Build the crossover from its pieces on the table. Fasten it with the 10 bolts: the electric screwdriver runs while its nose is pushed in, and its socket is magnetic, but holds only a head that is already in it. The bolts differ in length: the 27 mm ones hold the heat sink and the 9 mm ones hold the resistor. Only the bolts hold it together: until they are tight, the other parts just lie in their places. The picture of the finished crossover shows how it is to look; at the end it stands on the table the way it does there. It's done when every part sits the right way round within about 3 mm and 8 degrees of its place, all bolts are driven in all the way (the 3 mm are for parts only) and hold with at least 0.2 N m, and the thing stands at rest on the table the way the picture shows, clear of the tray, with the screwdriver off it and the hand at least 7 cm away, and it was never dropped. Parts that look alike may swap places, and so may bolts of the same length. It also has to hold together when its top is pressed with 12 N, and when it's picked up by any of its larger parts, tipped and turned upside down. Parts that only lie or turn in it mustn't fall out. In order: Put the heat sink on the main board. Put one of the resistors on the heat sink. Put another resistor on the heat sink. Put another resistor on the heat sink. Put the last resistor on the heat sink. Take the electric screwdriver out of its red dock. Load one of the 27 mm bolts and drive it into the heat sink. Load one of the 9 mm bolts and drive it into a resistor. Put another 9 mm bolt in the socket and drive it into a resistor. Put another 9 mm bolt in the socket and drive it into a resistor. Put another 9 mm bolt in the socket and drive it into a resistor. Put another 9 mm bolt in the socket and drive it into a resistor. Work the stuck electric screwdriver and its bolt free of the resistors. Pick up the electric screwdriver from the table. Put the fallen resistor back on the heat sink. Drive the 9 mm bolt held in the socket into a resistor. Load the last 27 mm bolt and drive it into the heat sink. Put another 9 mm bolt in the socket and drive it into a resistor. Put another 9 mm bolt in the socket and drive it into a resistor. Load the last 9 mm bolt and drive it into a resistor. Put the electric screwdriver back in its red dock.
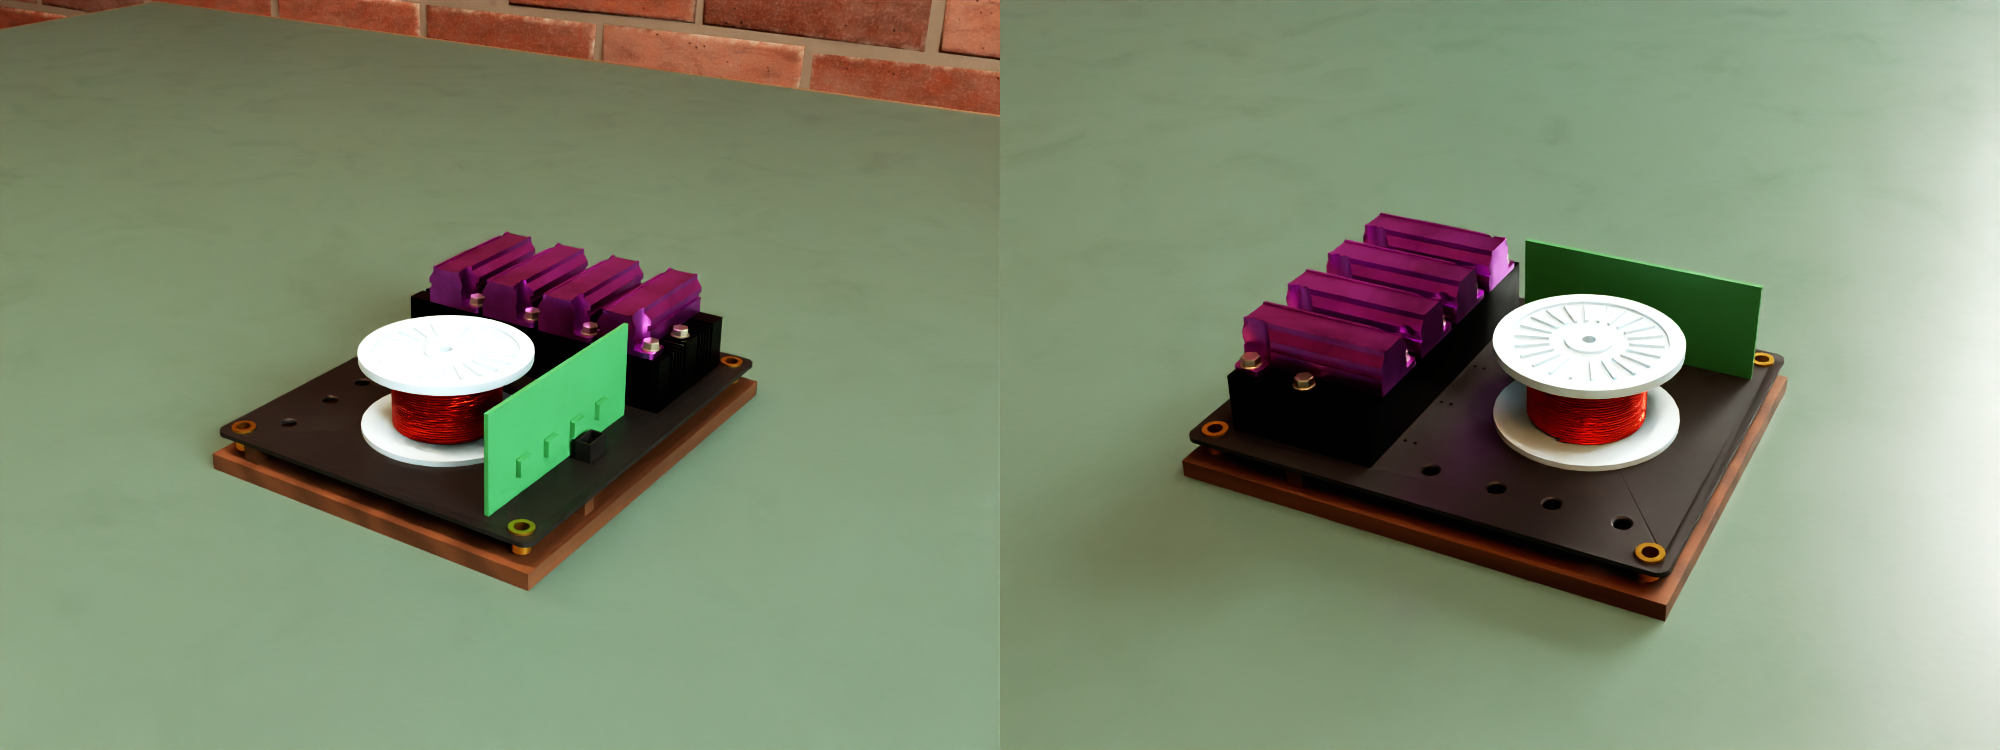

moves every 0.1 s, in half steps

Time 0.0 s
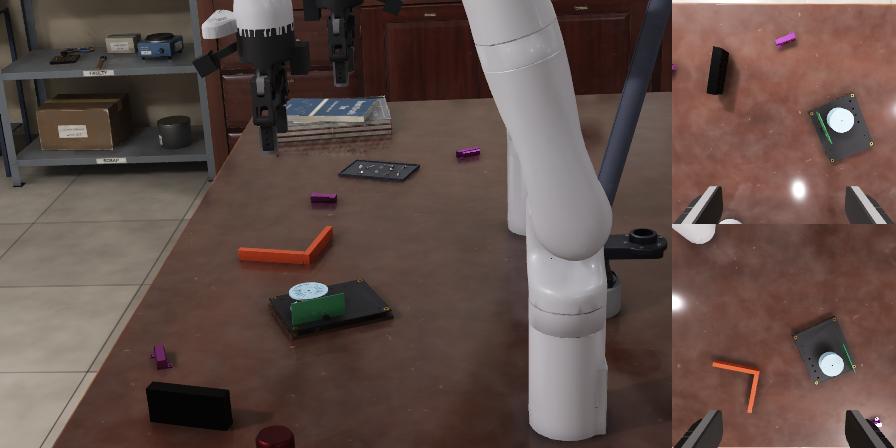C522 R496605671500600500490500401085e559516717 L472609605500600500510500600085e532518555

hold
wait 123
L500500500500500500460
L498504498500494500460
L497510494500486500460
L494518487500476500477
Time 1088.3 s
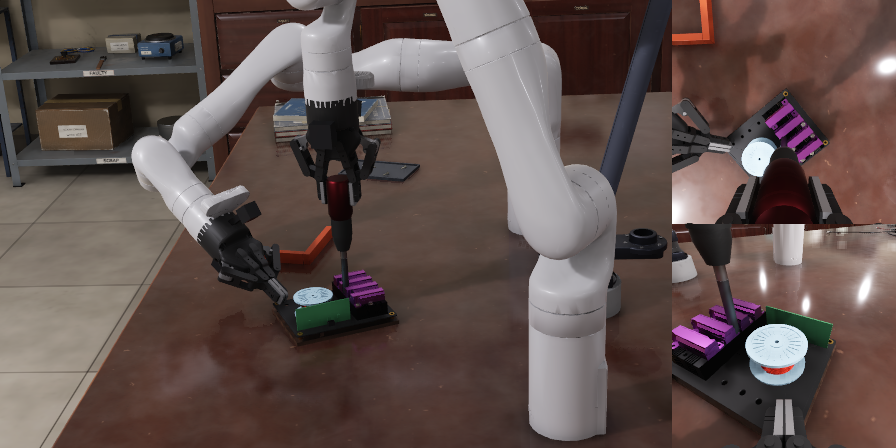C522 R465684647563552442432499426000e473611736 L491642641502600505594500466037e525523578

hold
hold
hold
hold
hold
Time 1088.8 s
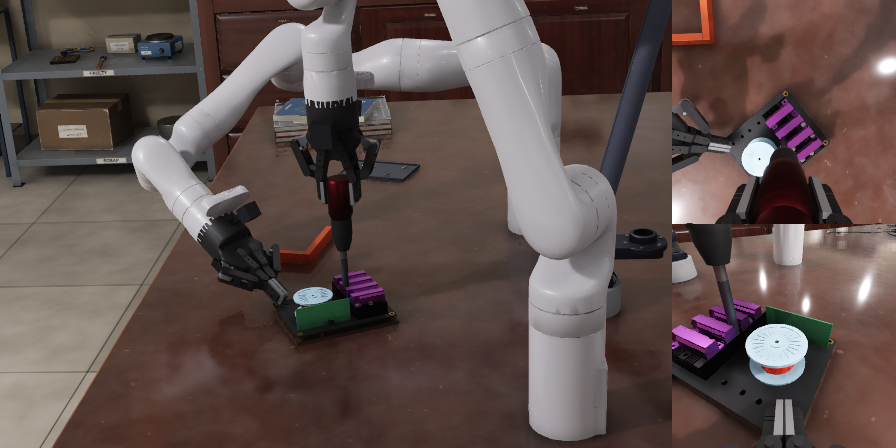C522 R465684647563552442432499426000e473611736 L491642641502600505594500466037e525523578

hold
hold
hold
hold
hold
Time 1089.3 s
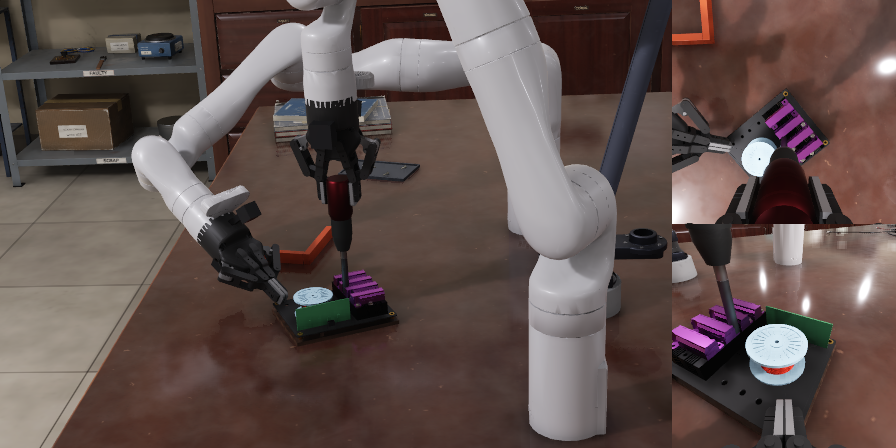C522 R465684647563552442432499426000e473611736 L491642641502600505594500466037e525523578

hold
hold
hold
hold
hold
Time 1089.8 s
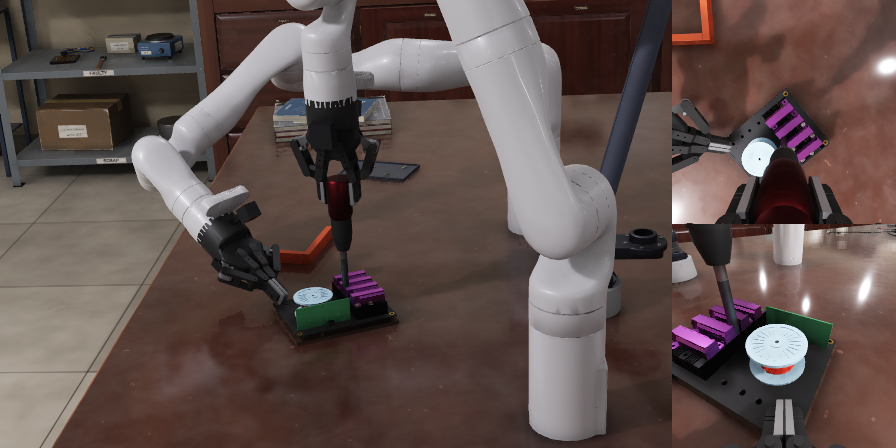C522 R465684647563552442432499426000e473611736 L491642641502600505594500466037e525523578

hold
L502496500
R500520502 L504496497
R500522502 L504496497502500500500
R500524502 L506498497
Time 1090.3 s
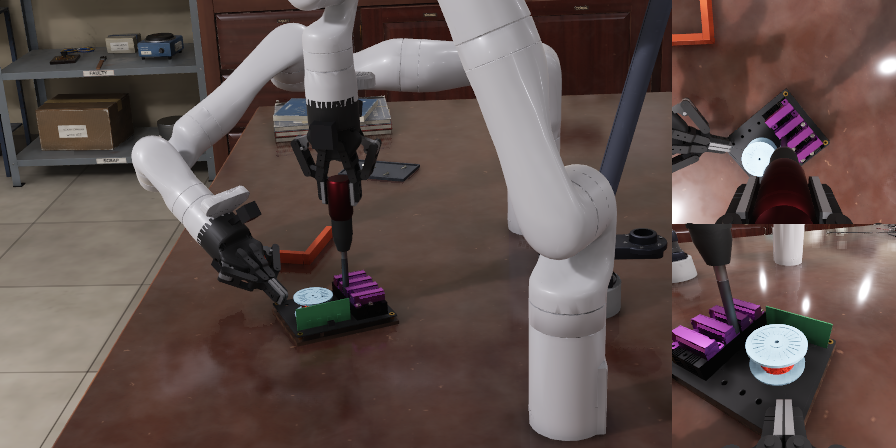C522 R465684647563552442432499426000e473611736 L492642641501600506594501466037e525523578

R501526504 L506498497
R501528504 L506498497
R501530504 L508498497500500500500
R499532506 L510498497
hold
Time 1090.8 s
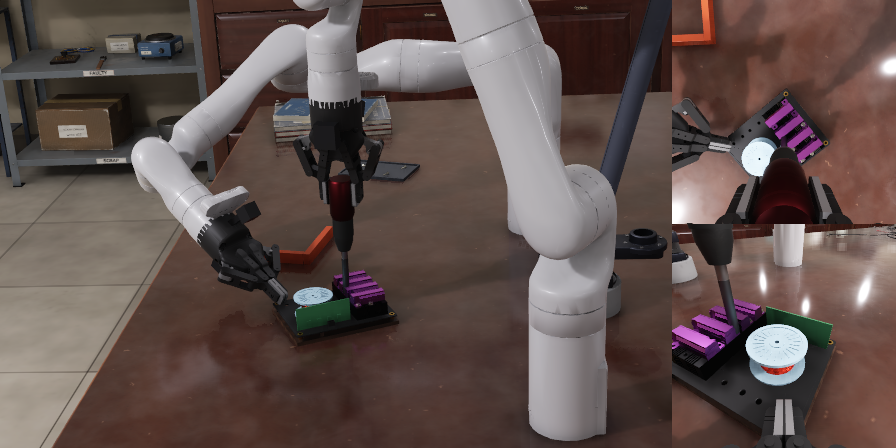C522 R465684647563551441432499426000e473612736 L492642640500600506594502466037e526523577

hold
hold
hold
hold
hold
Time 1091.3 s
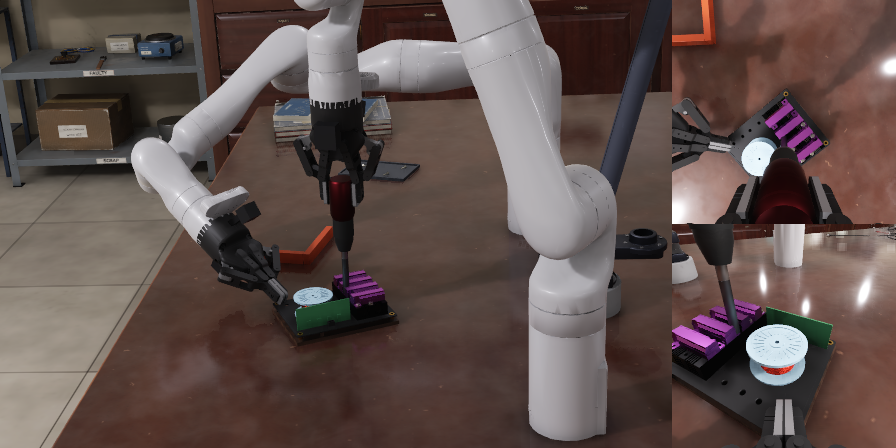C522 R465684647563551441432499426000e473612736 L492642640500600507594502466037e527522577

hold
hold
hold
hold
hold
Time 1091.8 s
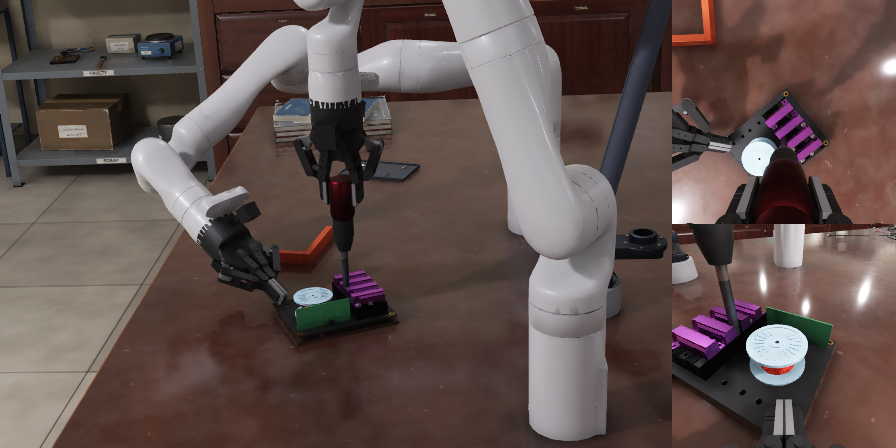C522 R465684647563551441432499426000e473612736 L492642640500600507594502466037e527522577

hold
hold
hold
hold
hold
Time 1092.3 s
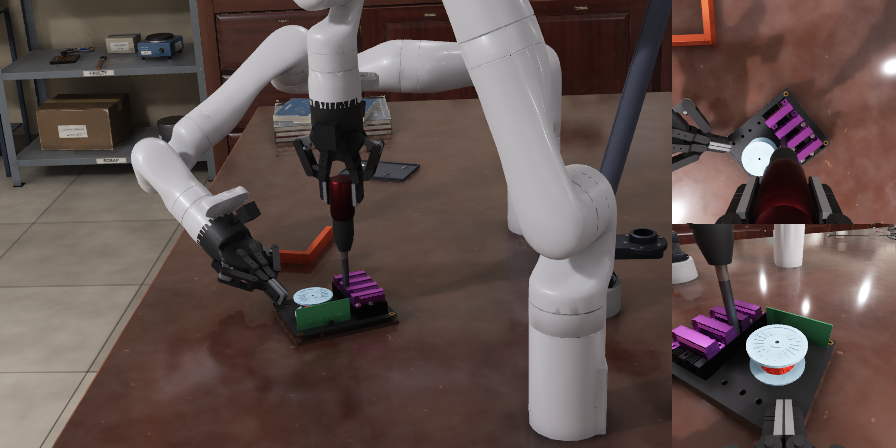C522 R465684647563551441433499426000e473612736 L492642640500600507594502466037e527522577

hold
hold
hold
hold
hold
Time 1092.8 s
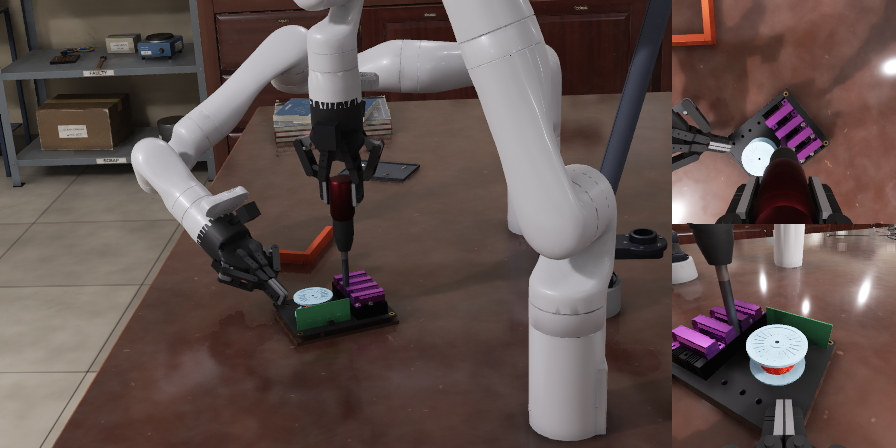C522 R465684647563551441433499426000e473612736 L492642640500600507594502466037e527522577

hold
hold
hold
hold
hold
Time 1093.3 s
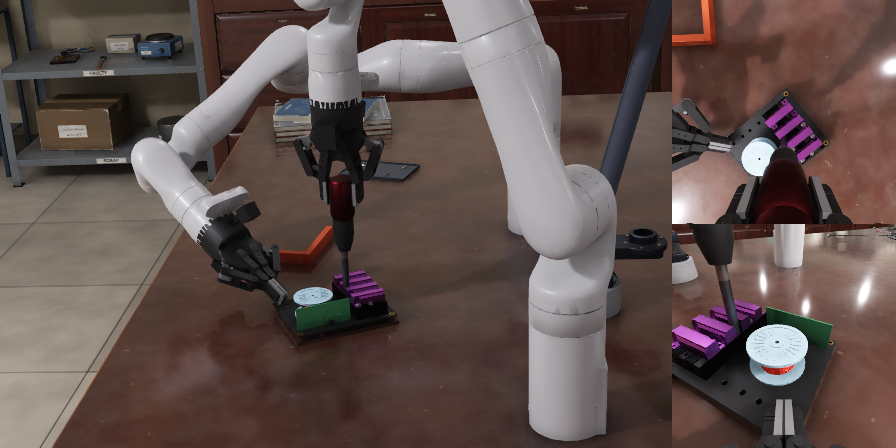C522 R465684647563551441433499426000e473612736 L492642640500600507594502466037e527522577

hold
hold
hold
hold
hold
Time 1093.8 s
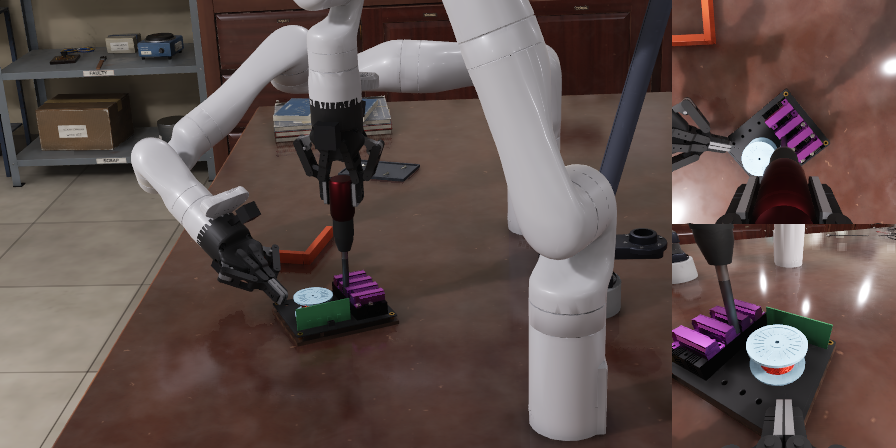C522 R465684647563551441433499426000e473612736 L492642640500600507594502466037e527522577

hold
L508498497
R499534506 L510498497
R499536506 L512500496500500500500
R499538506 L513500494
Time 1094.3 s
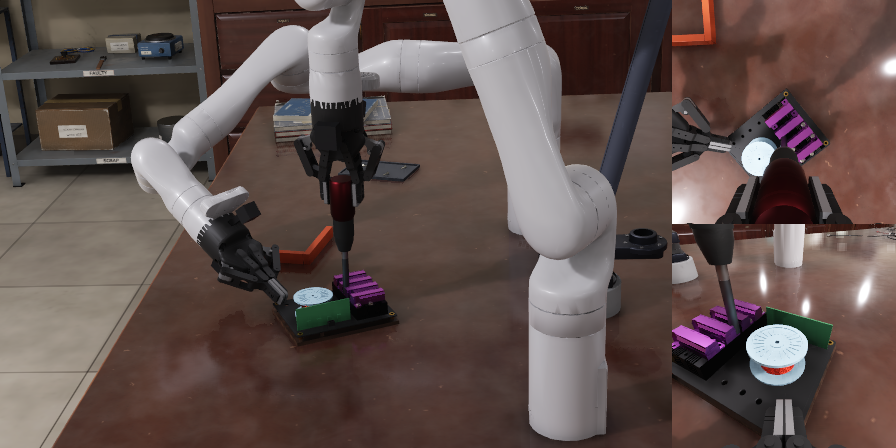C522 R465684647563551441433499426000e473612736 L492642640499600507594503466037e527522577

L515500494
R497540507 L515500494500502500500
R497542507 L517500493
R497544507 L519500491500500500500
R497546507 L523500490
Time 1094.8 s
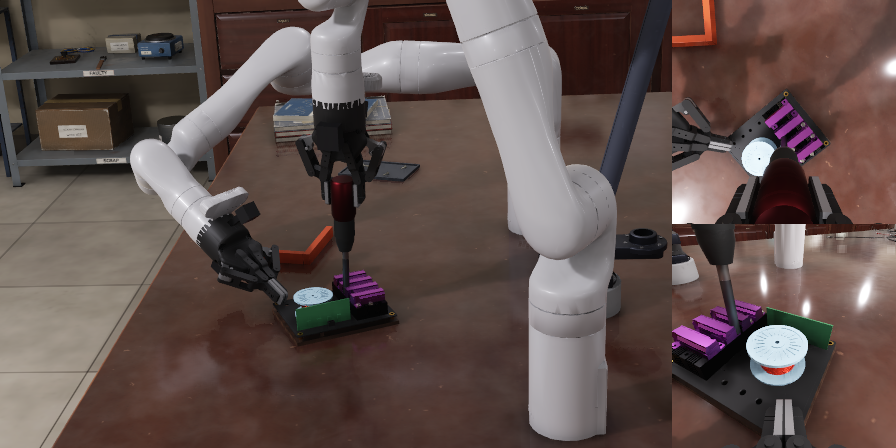C522 R465684647564550441433499426000e473613736 L493642640498600508594504466037e528522576

L523502490498502500500
R497548507 L523502492498502500500
hold
hold
hold
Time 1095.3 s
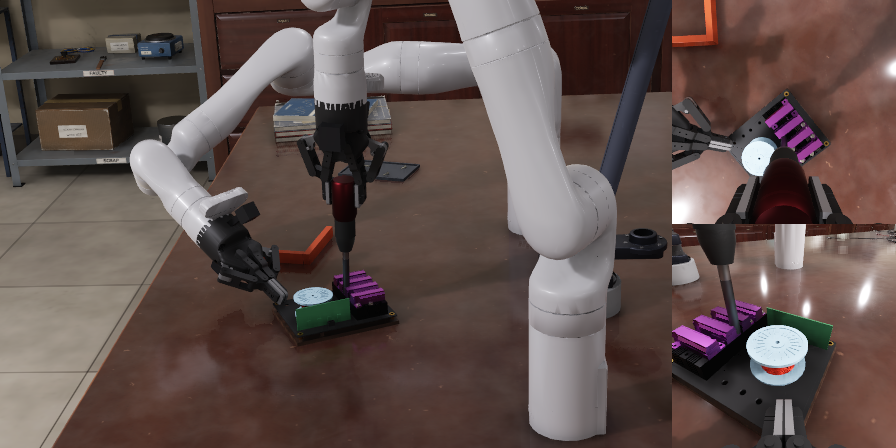C522 R465684647564550441433499426000e473613736 L493642640497600508594505467037e529521575

hold
hold
hold
hold
hold
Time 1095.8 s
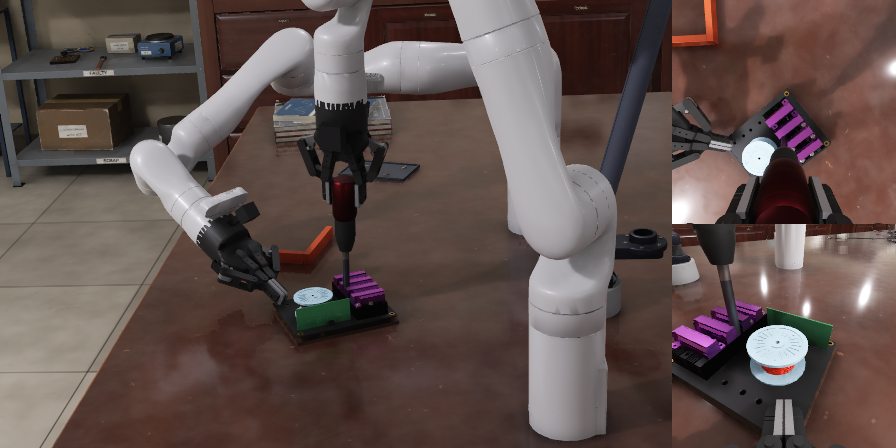C522 R465684647564550441433499426000e473613736 L493642640497600508594505467037e529521576

hold
hold
hold
hold
hold
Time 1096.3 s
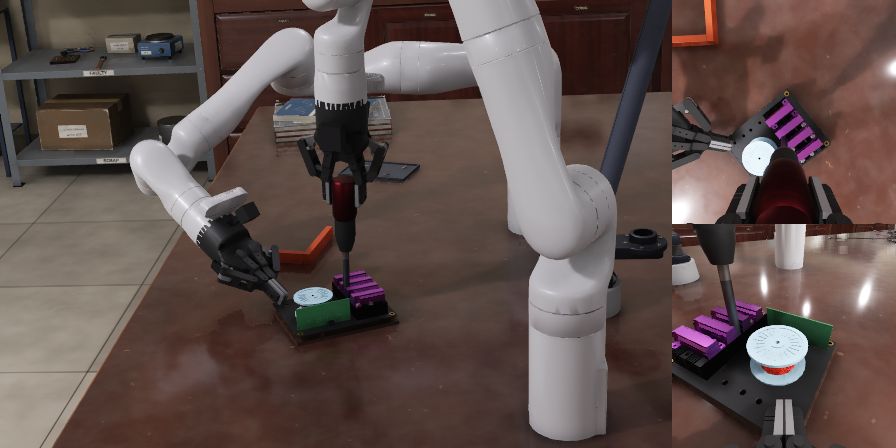C522 R465684647564550441433499426000e473613735 L493642640497600508594505467037e529521576

hold
hold
hold
hold
hold
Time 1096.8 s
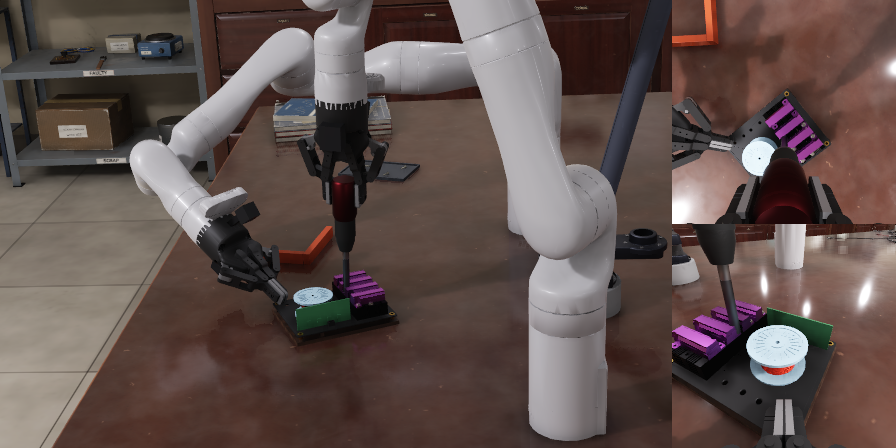C522 R465684647564550441433499426000e473613735 L493642640497600508594505467037e529521576

hold
hold
hold
hold
hold
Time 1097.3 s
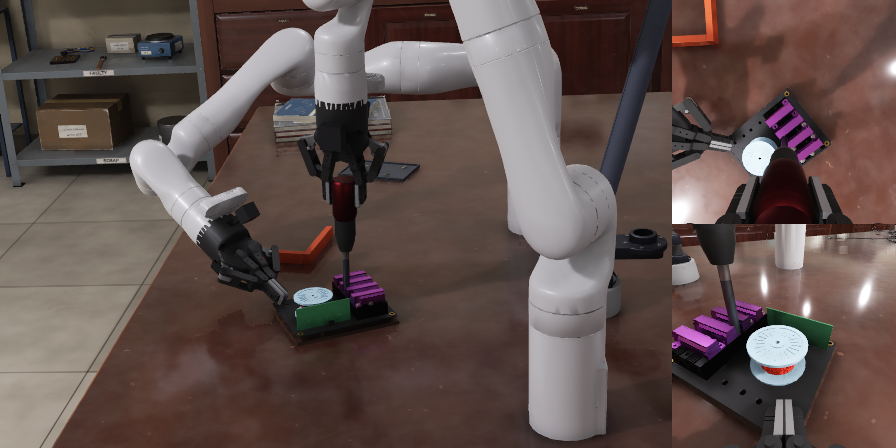C522 R465684647564550441433499426000e473613735 L493642640497600508594505467037e529521576

hold
hold
hold
hold
hold
